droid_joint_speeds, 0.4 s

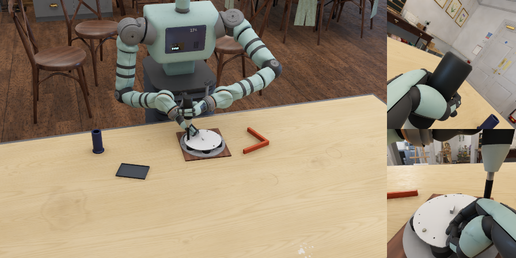R joints 6 12 -25 118 29 -61 74, 434 -28 24, 14 73 -67, 98 -18 1, 0, tips 12 43 86, 17 40 90, 6 37 62. L joints 66 34 -71 95 68 -1 81, 474 -129 171, -34 -93 -16, -94 34 1, 0, tips 17 -43 100, 20 -49 104, 4 -33 99. Torso joints 211. Base. Camera 1962 -512 1050, -81 24 -53, 28 96 2

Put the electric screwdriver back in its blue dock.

[0.00, 0.00, 0.00, 0.00, 0.00, 0.00, 0.00, 1.00, 0.000, 0.000, 0.000, 0.000, 0.000, 0.000, 0.000, 0.000, 0.000, -0.03, 0.00, 0.06, 0.03, 0.00, -0.07, 0.02, 1.00, 0.000, 0.000, 0.000, 0.000, 0.000, 0.000, 0.000, 0.000, 0.000, 0.000, 0.000, 0.000, 0.000]
